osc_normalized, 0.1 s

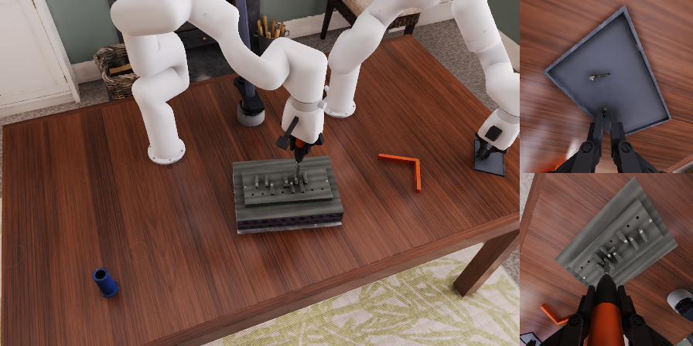R 403 0 1013, 0 -1 -100, -84 -55 0, 30. L 466 663 797, 5 -15 -99, 95 31 0, 10. Camera 1114 -387 1861, -60 23 -77, 35 94 1

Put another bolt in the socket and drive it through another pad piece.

[0.000, 0.000, 0.000, 0.000, 0.000, 0.000, 1.00, 0.006, 0.003, -0.004, 0.000, 0.000, 0.000, 0.78]
